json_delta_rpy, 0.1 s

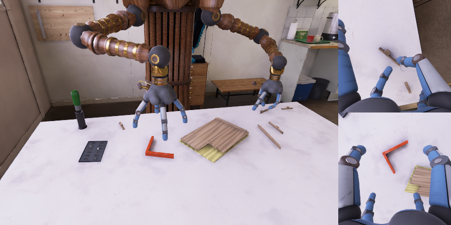R 719 -190 167, 0 0 -100, 0 100 0, 195, tips 0 -110 179, 109 0 179, 0 109 179, -109 0 179. L 426 558 43, 0 0 -100, -91 -41 0, 26, tips 0 22 179, 146 0 157, 0 -23 179, -145 0 159. Base. Camera 1467 -303 629, -86 17 -48, 19 98 1

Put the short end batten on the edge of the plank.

{"left": {"position": {"x": 0.9, "y": -0.1, "z": -5.4}}}
